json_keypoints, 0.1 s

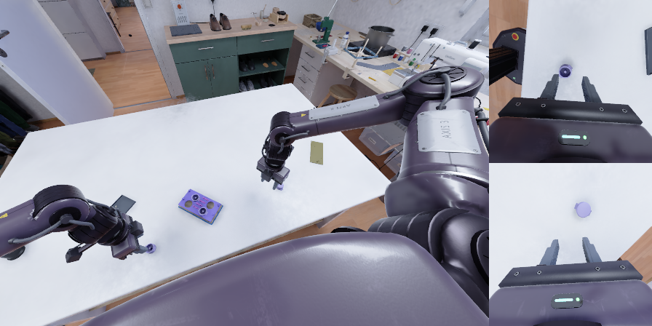R 403 -227 74, 0 1 -100, -85 -52 0, 46. L 338 264 69, 0 0 -100, 97 26 0, 46. Base. Camera 124 -23 658, 56 -19 -81, -33 -95 0
{"right": {"points": [403.0, -227.7, 194.1, 431.2, -209.3, 74.2, 374.8, -244.0, 73.9]}, "left": {"points": [337.8, 264.5, 189.0, 369.4, 272.9, 68.9, 306.0, 256.0, 69.0]}, "base": [0.0, 0.0, 0.000]}

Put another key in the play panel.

{"right": {"points": [405.1, -270.9, 191.5, 428.8, -247.7, 71.5, 380.6, -293.2, 71.5]}, "left": {"points": [328.8, 259.4, 181.1, 361.5, 262.9, 61.2, 296.3, 255.3, 61.1]}}
